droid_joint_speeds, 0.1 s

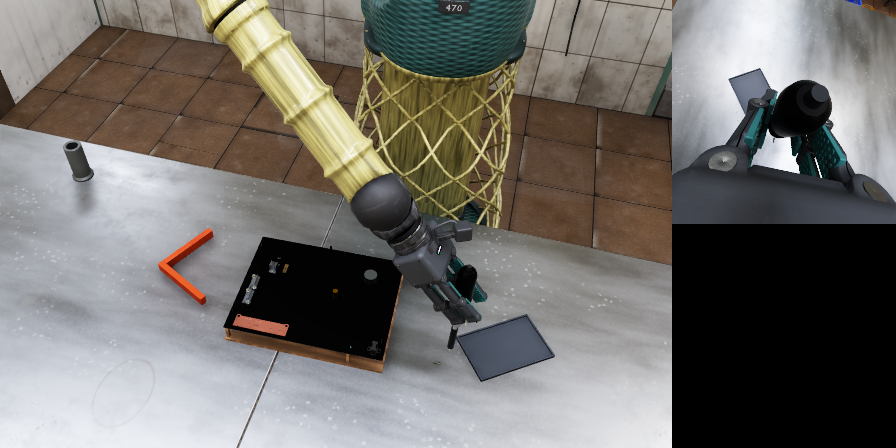R joints 113 24 42 99 -27 -16 -55, 786 42 939, 15 63 -77, 97 -25 -1, 29. Torso joints 698. Base. Camera 1410 -81 1762, -68 -9 -73, -13 99 0

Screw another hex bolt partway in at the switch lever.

[-0.18, 0.28, 0.38, -0.21, -0.09, -0.79, -0.60, 1.00, 0.001, 0.000, 0.000, 0.00]
